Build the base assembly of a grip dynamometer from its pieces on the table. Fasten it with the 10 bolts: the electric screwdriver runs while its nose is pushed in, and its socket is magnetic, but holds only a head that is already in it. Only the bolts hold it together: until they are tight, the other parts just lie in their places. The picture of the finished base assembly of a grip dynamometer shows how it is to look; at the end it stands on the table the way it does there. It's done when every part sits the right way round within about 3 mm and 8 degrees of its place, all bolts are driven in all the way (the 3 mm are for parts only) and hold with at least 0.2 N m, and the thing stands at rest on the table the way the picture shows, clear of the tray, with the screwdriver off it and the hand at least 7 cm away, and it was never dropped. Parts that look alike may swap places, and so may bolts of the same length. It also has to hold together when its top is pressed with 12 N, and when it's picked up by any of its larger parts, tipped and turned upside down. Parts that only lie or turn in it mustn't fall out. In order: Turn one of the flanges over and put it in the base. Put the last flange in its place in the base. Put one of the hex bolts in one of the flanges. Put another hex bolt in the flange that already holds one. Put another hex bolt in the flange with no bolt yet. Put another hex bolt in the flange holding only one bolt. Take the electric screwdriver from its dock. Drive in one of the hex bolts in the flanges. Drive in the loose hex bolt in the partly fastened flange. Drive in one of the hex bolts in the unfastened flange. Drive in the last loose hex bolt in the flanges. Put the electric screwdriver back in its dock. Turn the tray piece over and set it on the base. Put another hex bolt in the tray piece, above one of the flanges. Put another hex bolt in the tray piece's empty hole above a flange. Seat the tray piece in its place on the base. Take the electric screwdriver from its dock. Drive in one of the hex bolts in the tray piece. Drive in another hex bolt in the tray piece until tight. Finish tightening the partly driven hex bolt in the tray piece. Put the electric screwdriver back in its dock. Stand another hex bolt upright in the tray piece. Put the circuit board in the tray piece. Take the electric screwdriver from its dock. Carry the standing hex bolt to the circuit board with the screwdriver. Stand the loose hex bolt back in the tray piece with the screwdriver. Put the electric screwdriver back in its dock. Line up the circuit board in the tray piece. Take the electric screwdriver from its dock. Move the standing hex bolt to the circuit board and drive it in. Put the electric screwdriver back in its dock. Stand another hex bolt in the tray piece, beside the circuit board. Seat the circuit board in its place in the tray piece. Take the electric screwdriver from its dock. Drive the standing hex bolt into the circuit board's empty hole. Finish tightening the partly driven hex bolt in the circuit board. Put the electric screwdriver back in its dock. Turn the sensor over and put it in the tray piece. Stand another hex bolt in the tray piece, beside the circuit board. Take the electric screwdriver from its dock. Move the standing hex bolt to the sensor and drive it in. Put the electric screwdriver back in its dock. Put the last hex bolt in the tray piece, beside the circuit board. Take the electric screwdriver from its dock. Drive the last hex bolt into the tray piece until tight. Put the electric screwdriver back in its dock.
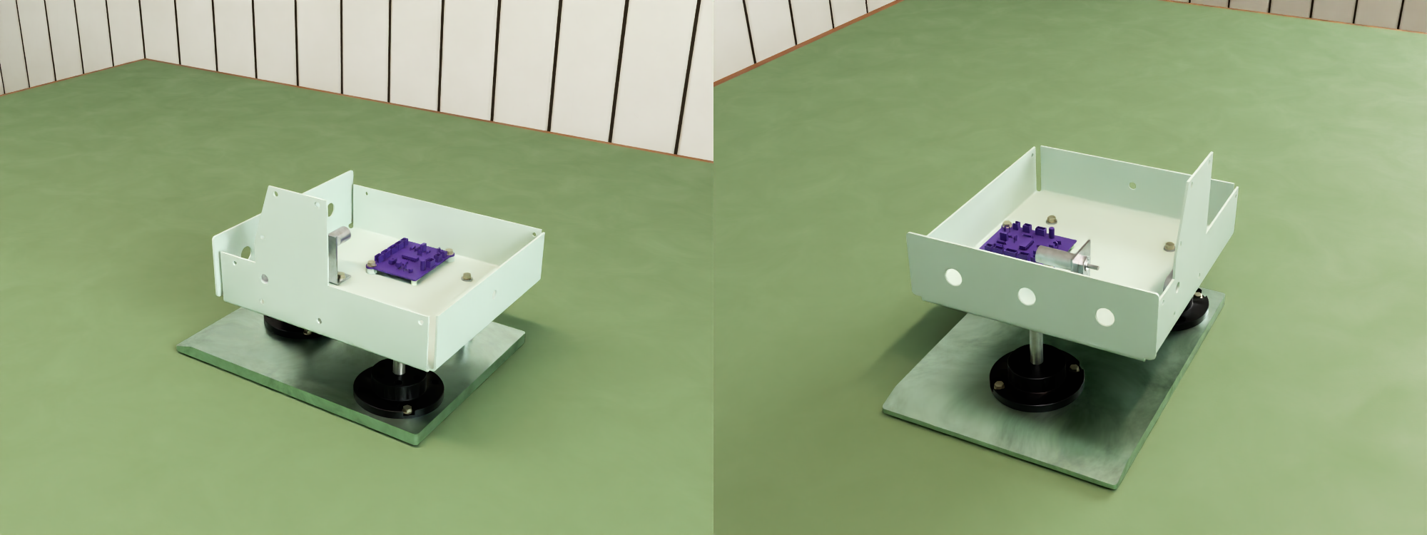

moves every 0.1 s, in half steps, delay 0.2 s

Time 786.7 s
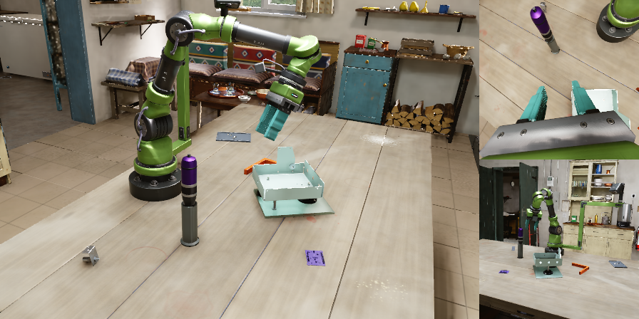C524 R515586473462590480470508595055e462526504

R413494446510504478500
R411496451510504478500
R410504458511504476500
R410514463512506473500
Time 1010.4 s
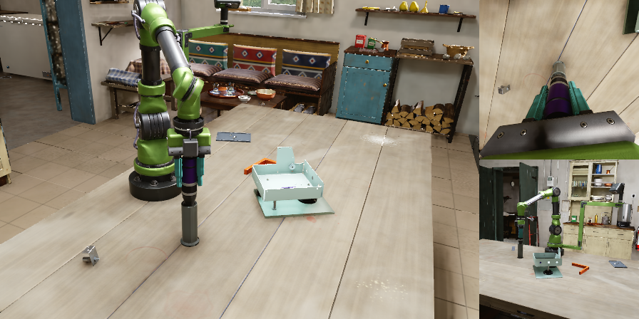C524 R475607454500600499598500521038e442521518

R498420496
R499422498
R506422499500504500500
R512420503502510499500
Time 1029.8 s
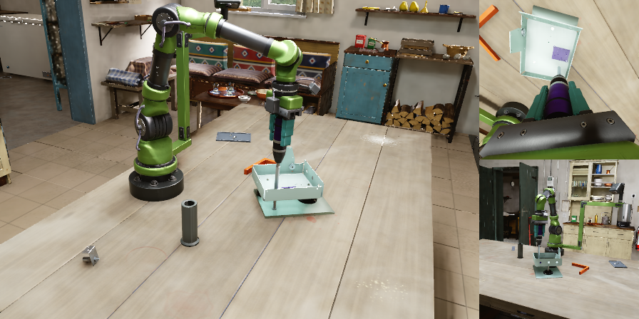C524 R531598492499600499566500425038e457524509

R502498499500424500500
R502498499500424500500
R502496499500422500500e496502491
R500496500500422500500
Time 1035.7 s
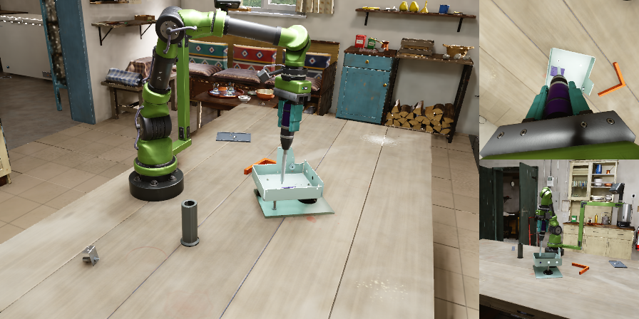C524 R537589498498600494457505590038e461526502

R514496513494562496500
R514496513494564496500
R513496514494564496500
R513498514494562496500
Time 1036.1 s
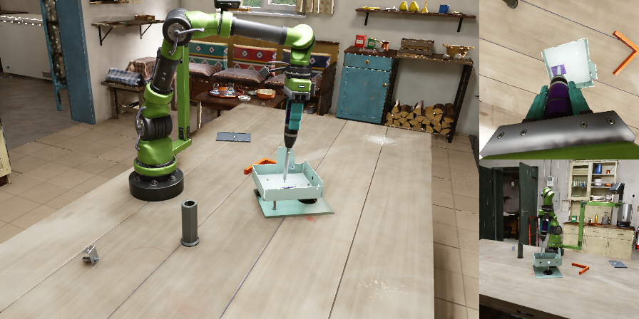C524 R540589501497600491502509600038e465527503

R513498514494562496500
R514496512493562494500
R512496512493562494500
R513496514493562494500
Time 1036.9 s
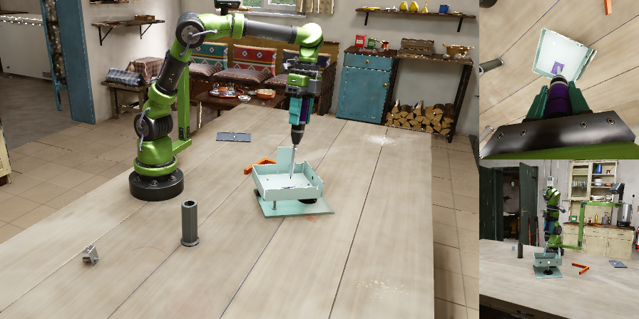C524 R546588506494599486581513557038e473530506

R513498514492562492500
R513496514492562491500
R508502509492554491500
R506514504492546492500
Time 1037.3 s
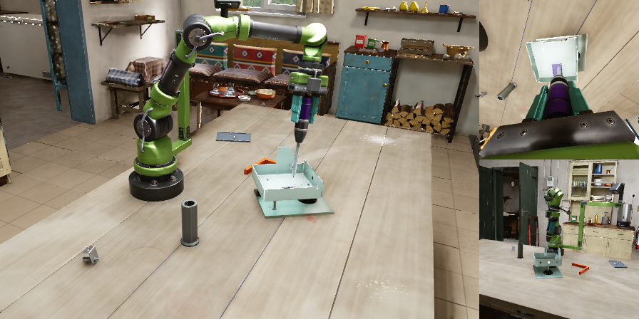C524 R549588509492598483599510514038e476531509

R504524498496530495500
R499528494
R497520493
R498508496
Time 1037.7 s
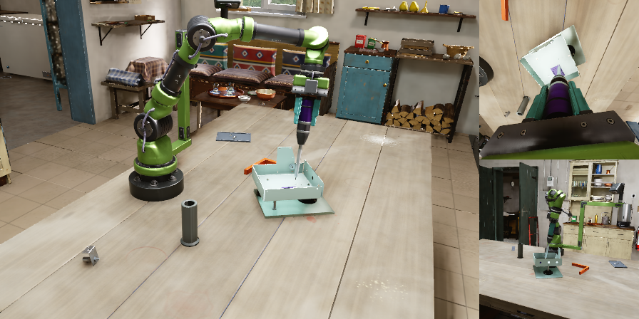C524 R550592510492598481599505486038e477531509

hold
hold
hold
hold
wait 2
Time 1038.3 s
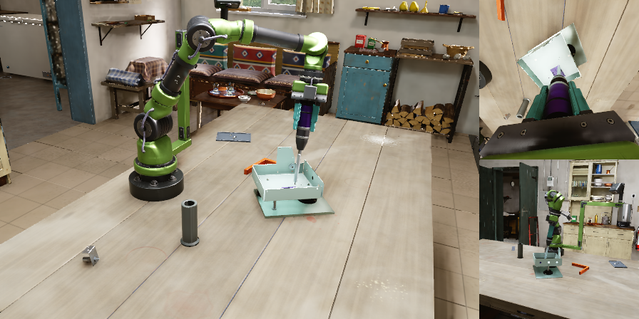C524 R549594509492598481599505486038e477531509

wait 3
R500498500498502501500
hold
R500498500500500500500
hold
hold
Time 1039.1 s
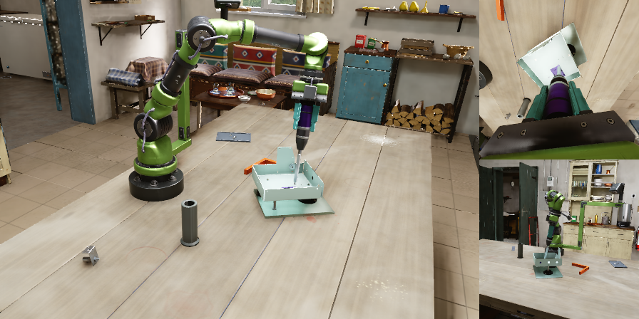C524 R549594509492598481599505485038e477531509

hold
hold
hold
hold
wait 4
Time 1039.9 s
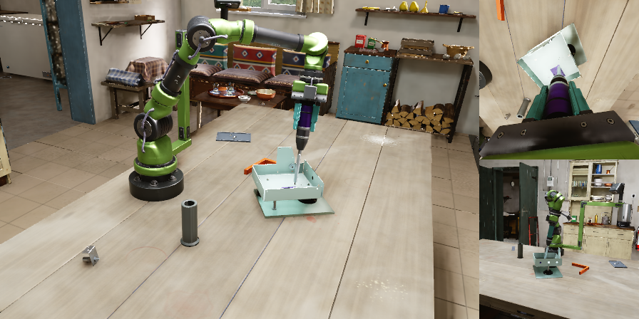C524 R549594509492598481599505485038e477531509

hold
hold
hold
hold
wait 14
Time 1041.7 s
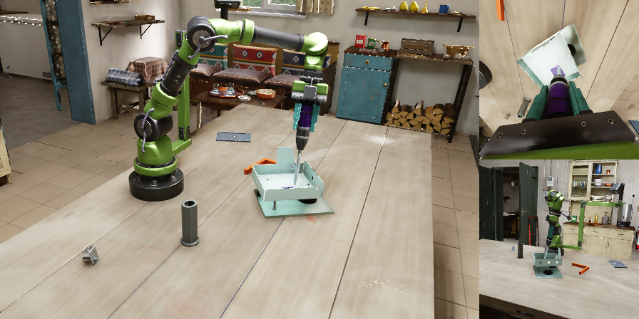C524 R549594509492598481599505485038e477531509

hold
hold
hold
hold
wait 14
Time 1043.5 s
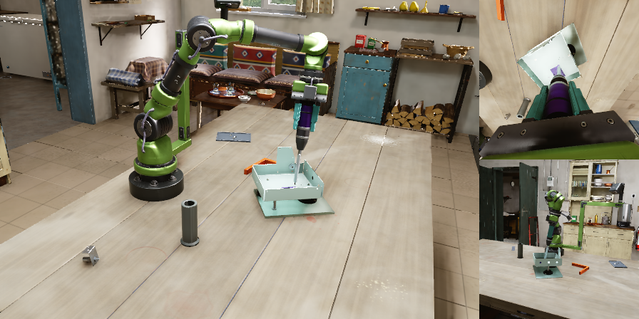C524 R549594509492598481599505485038e477531509

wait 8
R498500501
R498504501
R498504501
R498504501
R500502500
R500502500
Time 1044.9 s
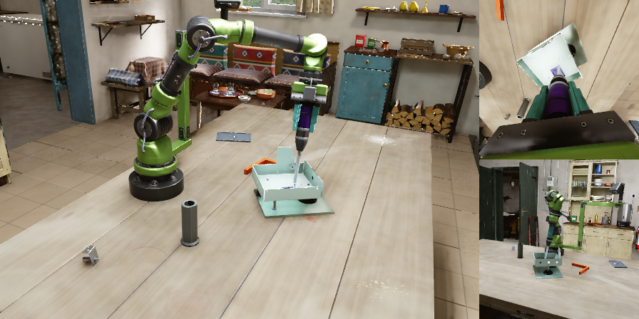C524 R549595509492598481599505485038e477531509

R501502502
hold
hold
hold
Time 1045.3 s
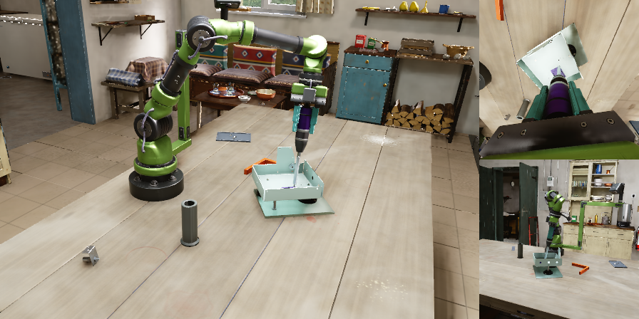C524 R549596509492598481599505485038e477531509

hold
R501500502
hold
hold
R501500502
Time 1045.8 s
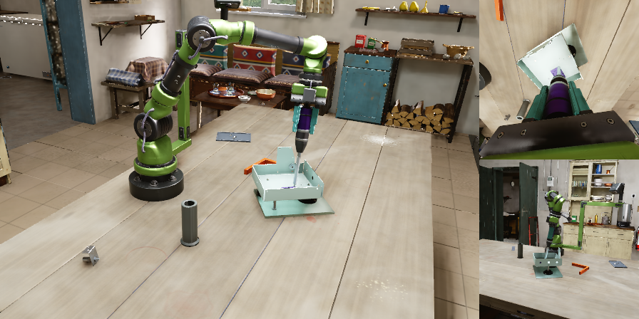C524 R549596510492598481599505485038e477531509

hold
R498498494504500498500
R492494486509500496500e482494484
R489496479515500494500
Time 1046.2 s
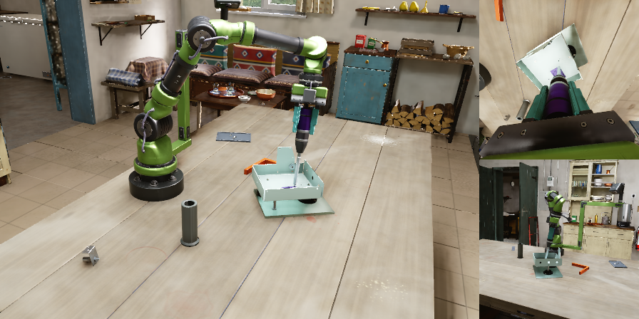C524 R549596509493598483599505485038e477531509

R488496477515500494500
R487498475515500494500
R487500475517500493500
R489500481511500495500
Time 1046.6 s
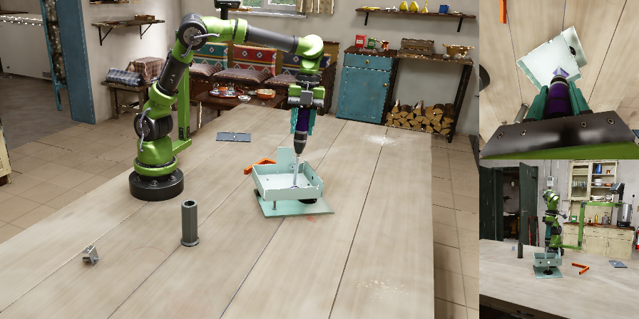C524 R547596505498600493599501486038e471529505

R494498492
R497496497
hold
hold
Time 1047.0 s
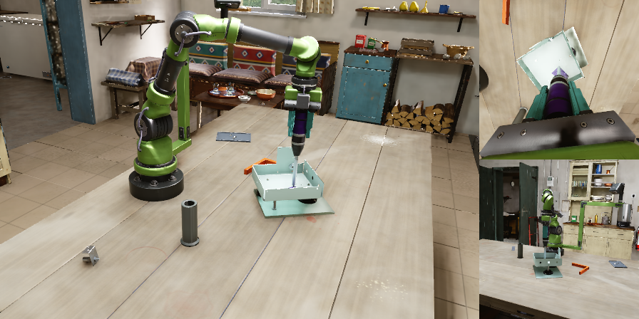C524 R545596502500600498599500486038e468528504

R502498499
hold
hold
hold
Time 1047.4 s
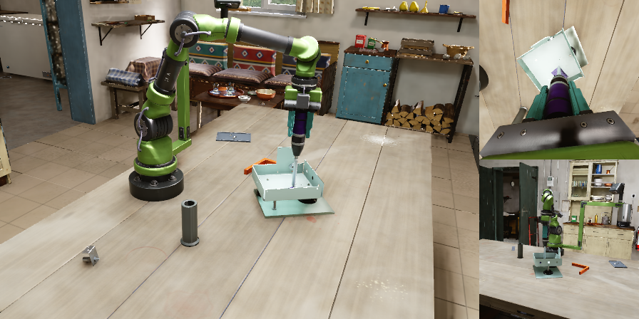C524 R545596502500600498599500486038e468528504

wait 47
R503498501
hold
R502500499
R500502500
R500502500
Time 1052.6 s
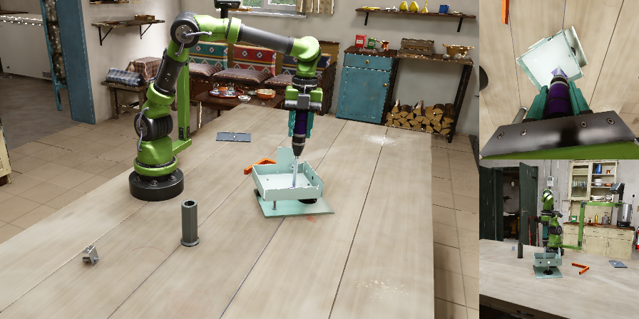C524 R546596502500600498599500486038e469528504

hold
R500502500
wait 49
R502504499
R502508499
R500508500
hold
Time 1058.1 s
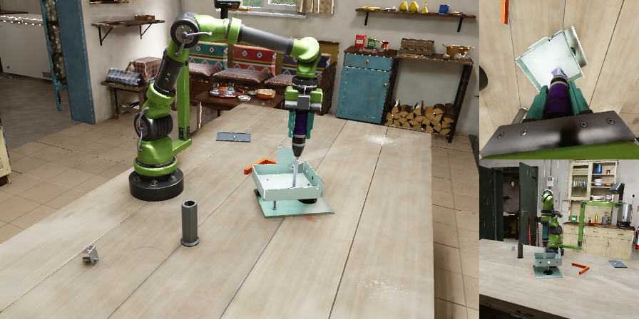C524 R546597502499600498599500486038e469529503

R500506500
hold
hold
hold
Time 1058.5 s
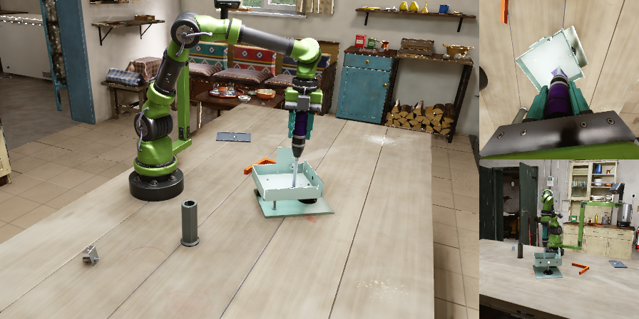C524 R546597502499600498599501486038e469529504

hold
hold
hold
hold
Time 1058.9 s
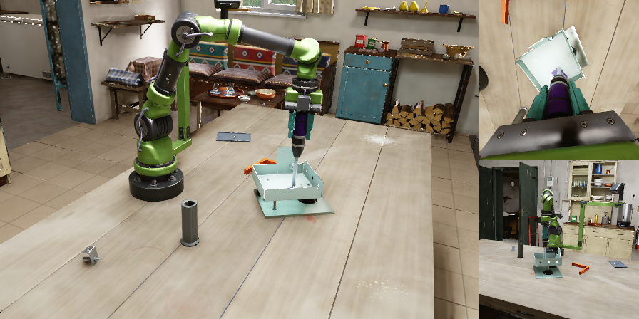C524 R546597502499600498599501486038e469529503

hold
hold
hold
hold
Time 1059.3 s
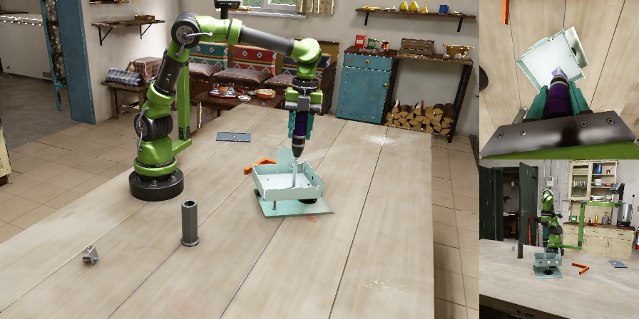C524 R546597502499600499599500486038e469529503

hold
hold
hold
hold
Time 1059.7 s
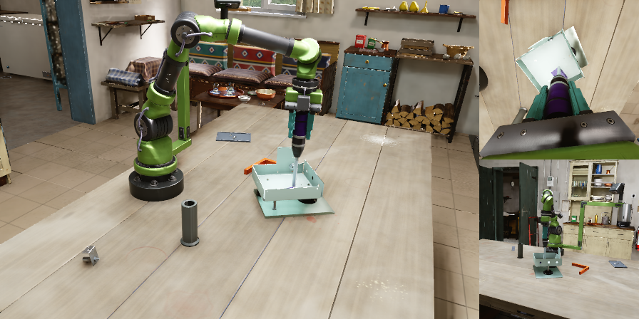C524 R546597502499600498599501486038e469529503

hold
hold
R499502498
R499498498
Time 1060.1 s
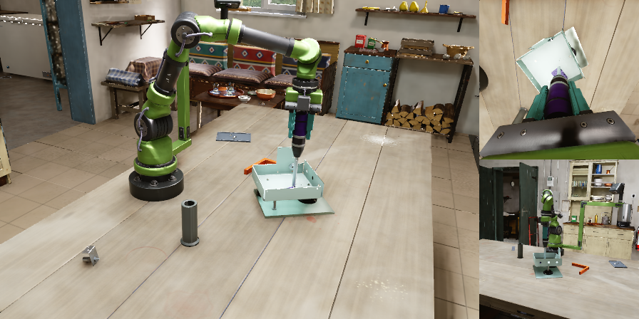C524 R546597502500600499599500486038e469529503

R500498500
hold
hold
hold
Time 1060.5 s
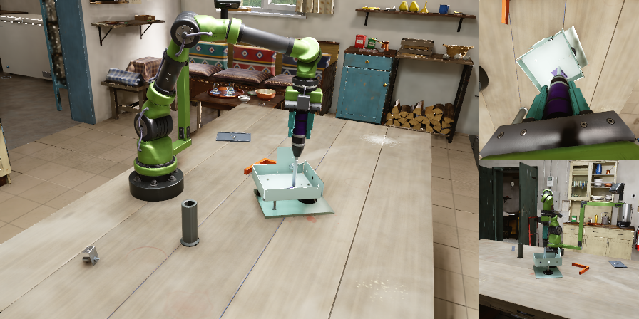C524 R546597502499600498599501486038e469529504

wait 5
R501504497
R501506497
R502508499
R501508502
hold
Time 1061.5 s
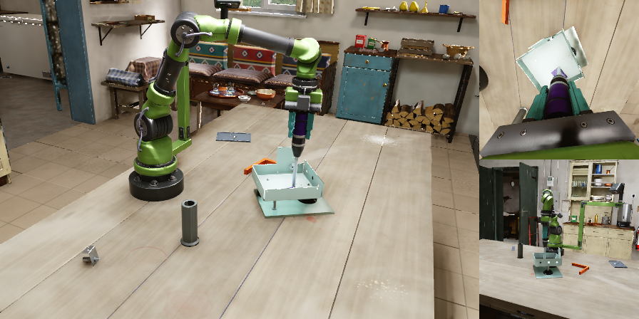C524 R546597502499600498599501486038e469529504

R498506501
hold
R497504499
R500504496
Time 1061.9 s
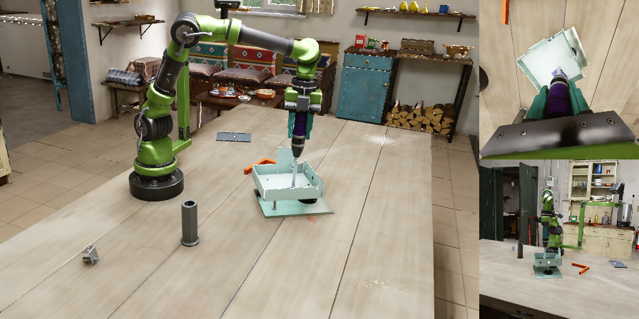C524 R545597502499600498599501486038e469528504

R501504493
R503504492
R504504494
R507504495
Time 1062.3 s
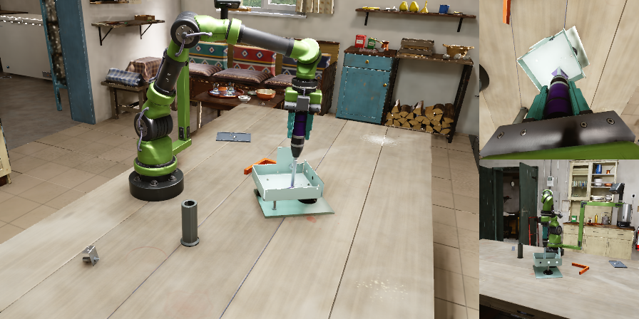C524 R545597502498600499599501486038e469529503

R507504497
R508504499
R509504500
R507504501
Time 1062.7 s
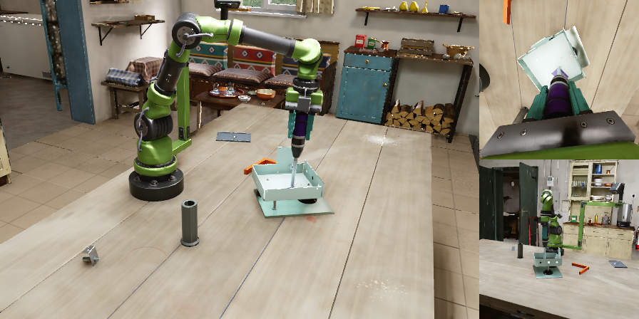C524 R546597502497600499599502486038e470529503

R505504502
hold
R503504501
R500504496
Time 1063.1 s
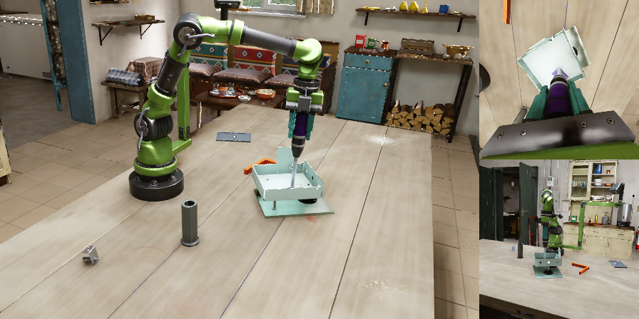C524 R546597503497600498599503486038e470529503

hold
R502500495
R505496496
hold
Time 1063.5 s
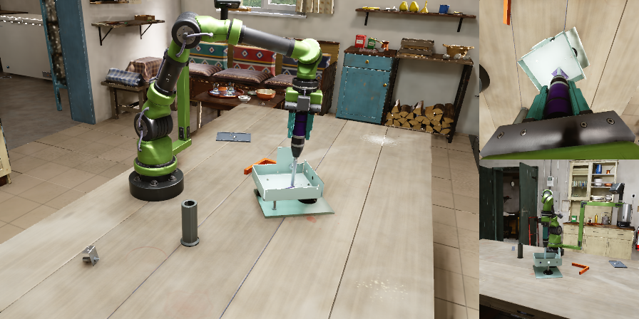C524 R545597503498600499599502486038e469529504

R505500496
hold
hold
hold
hold
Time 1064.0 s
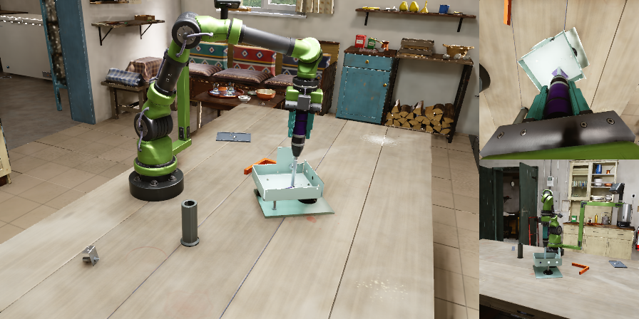C524 R545597502498600499599502486038e470529503

hold
hold
R503502497
R503506497
R503506497
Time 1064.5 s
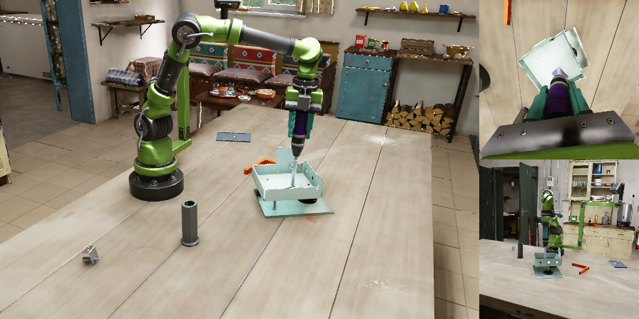C524 R545597502498600499599502486038e470529504

R501506497
R500504496
R499504494
R501504493
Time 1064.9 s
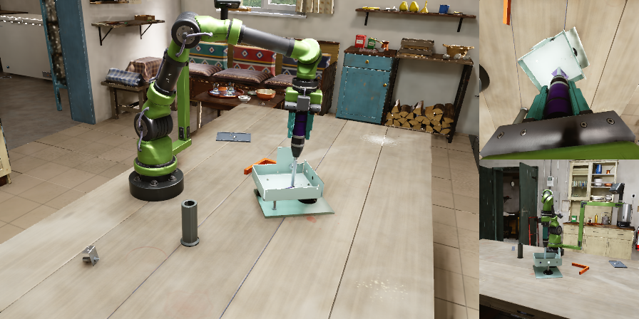C524 R545597502498600499599501486038e469529504

R504504494
R507504495
R507504497
R508504499
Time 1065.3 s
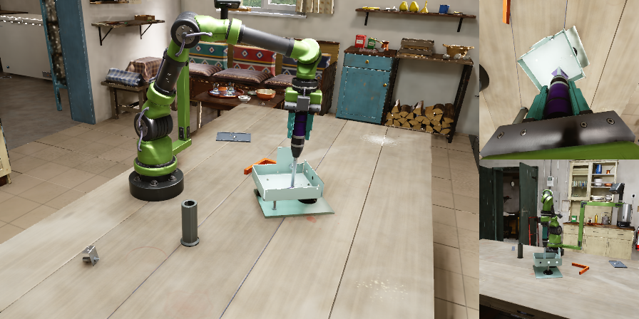C524 R545597502498600499599502486038e469529503

R509504500
R509504500
R507504501
R503504503
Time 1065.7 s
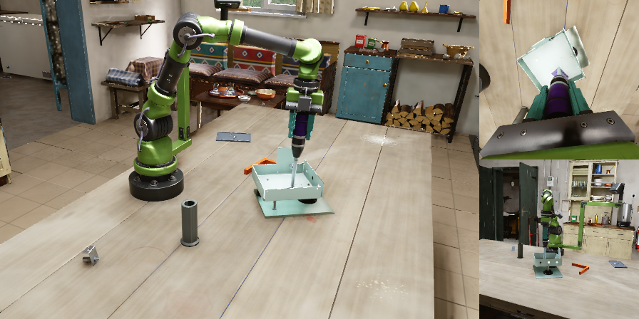C524 R546597502497600498599503486038e471529503

hold
R500502500
R499502498
R498504496
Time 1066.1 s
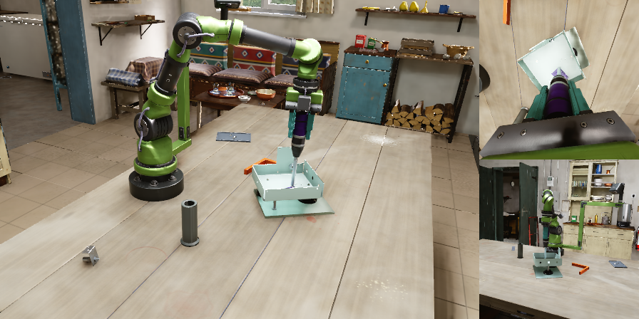C524 R545597503498600498599502486038e470529504

R499504494
R501504493
R504504494
R506502493
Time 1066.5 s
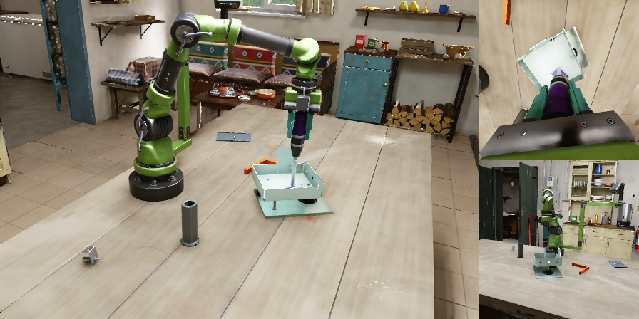C524 R545597502499600499599501486038e469528504

R505496496
R506496498
hold
hold
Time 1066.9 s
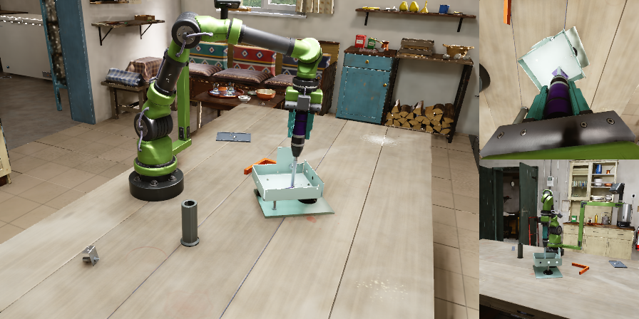C524 R545597502498600498599502486038e470529504

hold
hold
hold
hold
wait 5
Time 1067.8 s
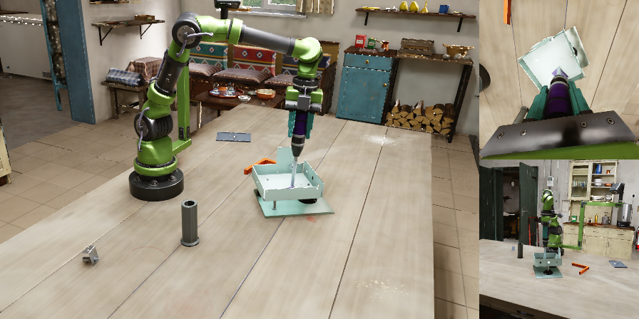C524 R545597502498600498599502486038e470529504

hold
hold
hold
hold
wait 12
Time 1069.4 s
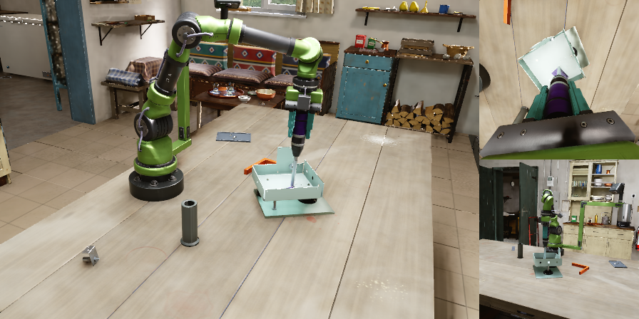C524 R545597502498600498599502486038e470529504

hold
hold
hold
hold
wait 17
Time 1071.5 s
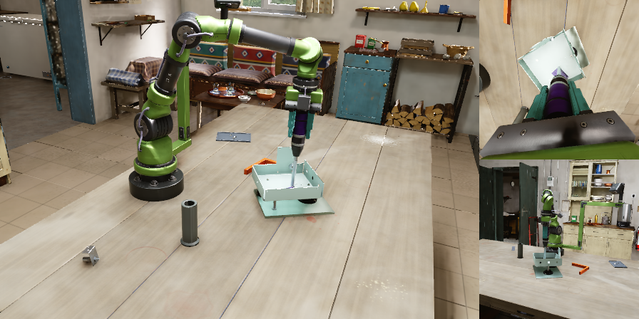C524 R545597502498600498599502486038e470529504

hold
hold
hold
hold
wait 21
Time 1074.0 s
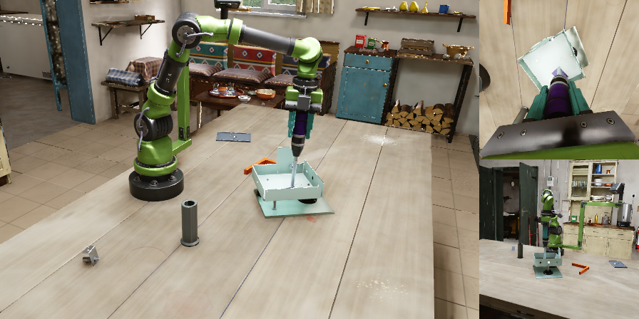C524 R545597502498600498599502486038e470529504

hold
hold
hold
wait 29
R503500497
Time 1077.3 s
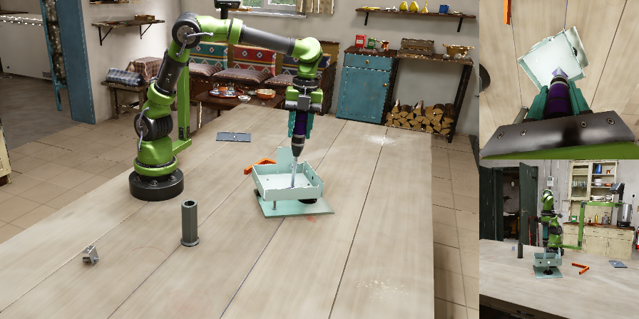C524 R545597502498600498599502486038e470529504

R497500499
R494500501
R496500502
hold
R501498502
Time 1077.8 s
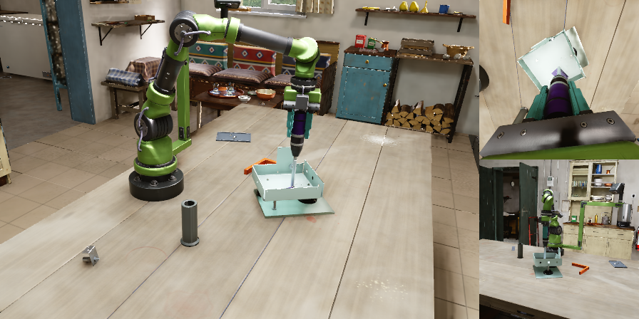C524 R545597502500600498599500486038e468528505

R500496500
R500494500
R500492500
R500492500
